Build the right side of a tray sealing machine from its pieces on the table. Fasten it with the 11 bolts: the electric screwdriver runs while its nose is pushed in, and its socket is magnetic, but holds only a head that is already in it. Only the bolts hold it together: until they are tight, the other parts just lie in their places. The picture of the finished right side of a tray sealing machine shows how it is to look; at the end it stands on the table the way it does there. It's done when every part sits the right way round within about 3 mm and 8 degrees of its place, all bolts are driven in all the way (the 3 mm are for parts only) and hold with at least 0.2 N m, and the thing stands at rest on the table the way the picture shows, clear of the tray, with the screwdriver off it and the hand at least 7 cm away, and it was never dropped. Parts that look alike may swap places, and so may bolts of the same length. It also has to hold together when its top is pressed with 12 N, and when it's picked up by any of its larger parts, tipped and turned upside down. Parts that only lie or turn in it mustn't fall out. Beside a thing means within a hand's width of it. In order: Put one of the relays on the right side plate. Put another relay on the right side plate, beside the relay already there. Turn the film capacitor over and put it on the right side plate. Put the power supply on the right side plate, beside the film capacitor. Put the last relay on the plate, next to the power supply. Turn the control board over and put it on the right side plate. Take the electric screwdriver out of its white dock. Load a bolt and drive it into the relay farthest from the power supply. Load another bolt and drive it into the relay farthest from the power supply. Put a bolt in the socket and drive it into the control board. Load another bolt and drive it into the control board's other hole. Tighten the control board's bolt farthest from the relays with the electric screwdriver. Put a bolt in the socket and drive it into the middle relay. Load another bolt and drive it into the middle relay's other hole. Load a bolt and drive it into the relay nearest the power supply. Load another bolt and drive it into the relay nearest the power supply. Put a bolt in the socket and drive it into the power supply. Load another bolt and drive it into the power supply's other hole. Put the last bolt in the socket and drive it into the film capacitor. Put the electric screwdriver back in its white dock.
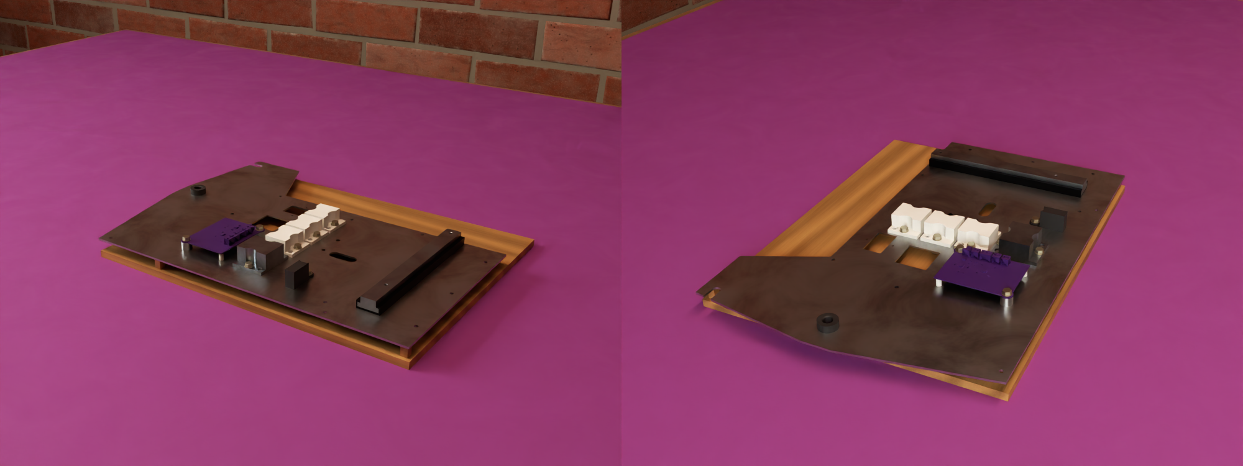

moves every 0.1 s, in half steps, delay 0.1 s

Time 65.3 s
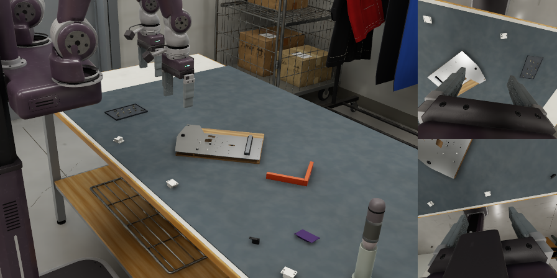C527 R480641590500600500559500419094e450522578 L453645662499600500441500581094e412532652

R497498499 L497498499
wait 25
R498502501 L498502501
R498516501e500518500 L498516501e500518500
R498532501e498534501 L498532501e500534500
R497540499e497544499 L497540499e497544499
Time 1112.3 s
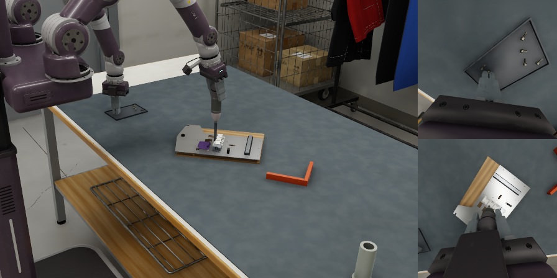C527 R511665658521597514558499419036e460558622 L410710719499600495599500483002e387592698

R497472499 L503430497498496501500e499438498
R495454498e490474492 L504436489496482500500
R487446495503498503500 L510466482492458497500
R465450490509494509500 L511490477490444498500
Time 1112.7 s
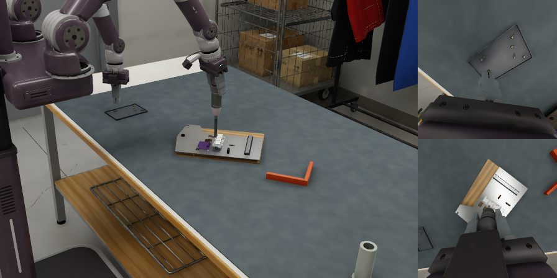C527 R511659658522597514558499419036e459553621 L412698719500600494599499489002e386580696

R441460487516490515500 L517494479490440498500
R423476485522486519500 L516500477488440497500
R417480481524486520500 L516498477488440497500
R414480480524486520500 L515498475487440500500
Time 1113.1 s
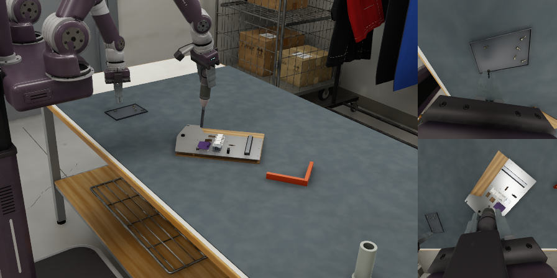C527 R499652655511596526563514423036e454545614 L415696714505599488594499533002e386580696

R414480480524484520500 L517498475485440500500
R418482485524486518500 L518498476485440500500
R422488492523488516500 L516498477483442501500
R431498503517490514500 L516498477481442502500
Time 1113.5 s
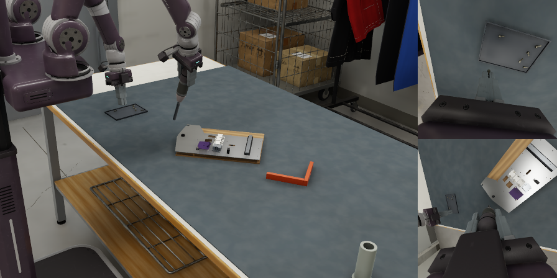C527 R481648651495590543567536435036e448541606 L419696709512598482569505572002e387580696

R447510518510494508500 L516498477482442504500
R462516526 L518498476480444505500
R474514521 L518498476480444505500
R483506512 L516496477478444506500
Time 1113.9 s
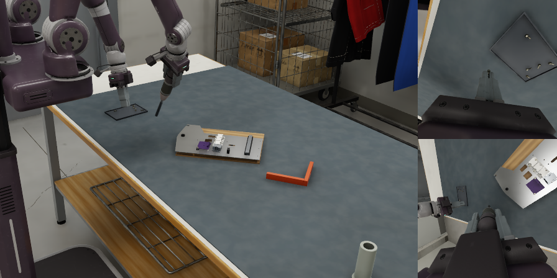C527 R470650655487585550567545441036e445543606 L423696704519595475531519593002e388580696

L515496475477444508500
R497498497 L515496475477444508500
L516496477476446509500
L519496478474446510500
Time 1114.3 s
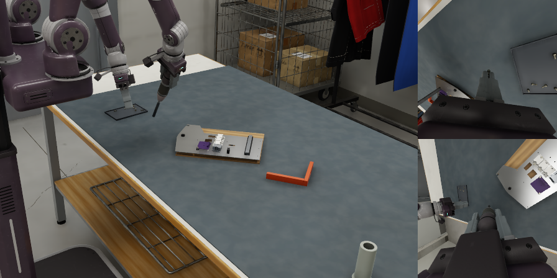C527 R468652656487585550567545441036e444544607 L427696699525592469488535593002e389581696

L516498477474446510500
L515498475475446512500
R497496499 L515496475473448513500
L516496477471448513500
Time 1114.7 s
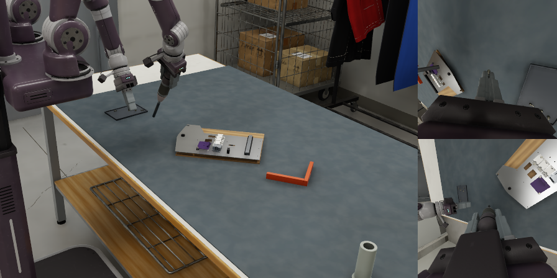C527 R468652656487585550567545441036e444544608 L432695693532587463445549567002e392582697

L514496478471448513500
L516496477469450514500
L516498477469452514500
L516498477468452517500
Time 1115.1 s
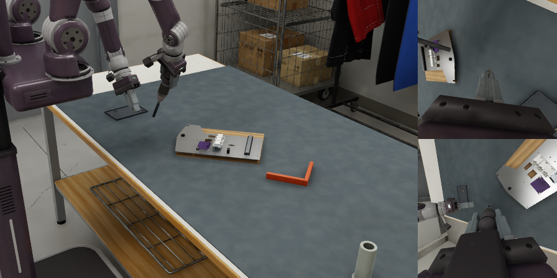C527 R468652656487585550567545441036e444544608 L436695688538582457419552528002e394584697

L518494476468452517500
L518494476466452518500
L516496477464454519500
L514496478465454520500
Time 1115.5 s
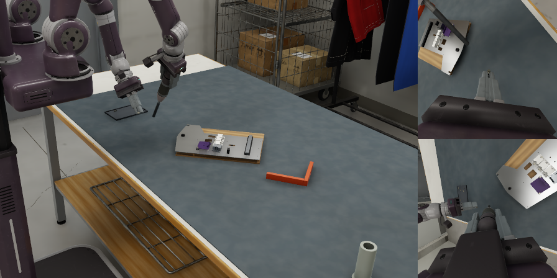C527 R468652656487585550567545441036e444544608 L439695684543577453410543489002e396585698

L516494477465456520500
L516494477465458520500
L514498478465460520500
L518502476468464517500
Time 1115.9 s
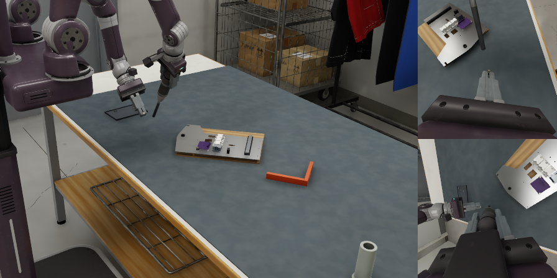C527 R468652656487585550567545441036e444544608 L443694679547571448415520451002e399587698

L522508472475472514500
L521512473484484509500
L516514477
L509512485499498498500
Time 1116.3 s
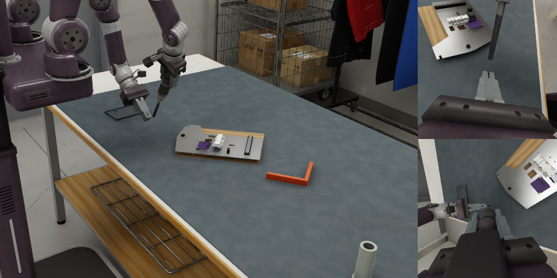C527 R468652656487585550567545441036e444544608 L448696674551566445427500432002e403591696

hold
hold
L497498499500500500500
L499498498
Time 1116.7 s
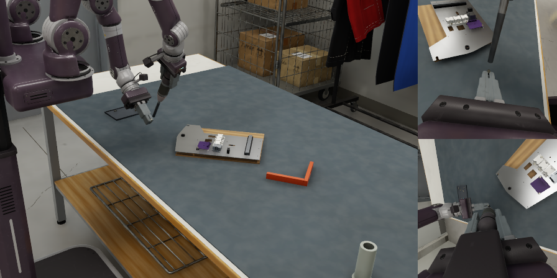C527 R468652656487585550567545441036e444544608 L449698672552566445427500431002e403593694

hold
hold
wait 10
R496498500
R491502504
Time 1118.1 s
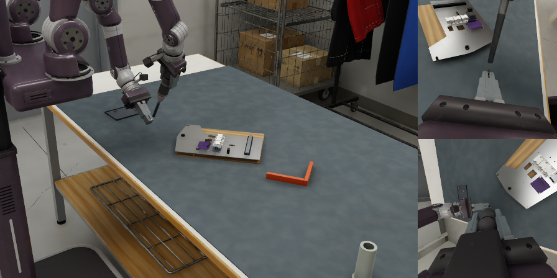C527 R468652656487585550567545441036e444544608 L449698672552566445427500431002e404593694

R492506506
R491508504
R493508503
R496504502 L497496499
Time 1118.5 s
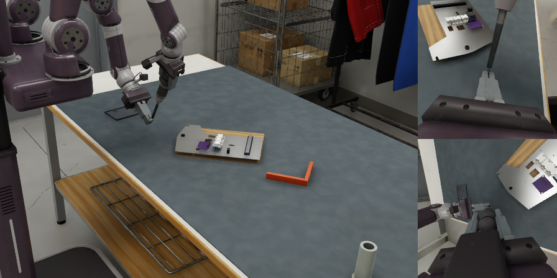C527 R466654658487585550567545441036e444546609 L449698672552566445427500431002e404593694

R497500499
R497500499
hold
hold
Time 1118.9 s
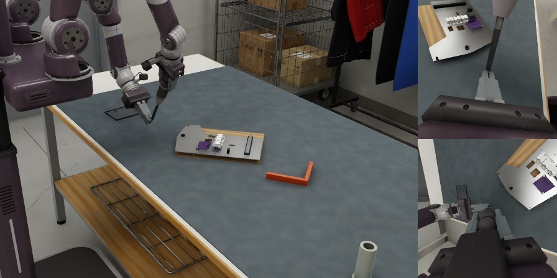C527 R466655658487585550567545441036e445546609 L449697672552566445427500431002e403593694

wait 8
R497494499
R499492498
R497494499
R495496498
